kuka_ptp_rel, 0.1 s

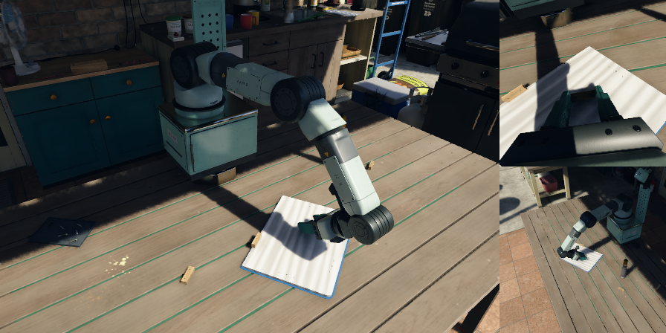R joints -13 84 -7 54 15 95 3, 425 74 31, -80 0 -60, 0 100 0, 46. Camera 930 -479 697, -69 47 -55, 56 83 1

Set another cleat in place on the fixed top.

PTP_REL {A1 -0.08, A2 -1.99, A3 0.20, A4 2.50, A5 0.05, A6 -2.15, A7 -0.90}
GRIP(35.9)
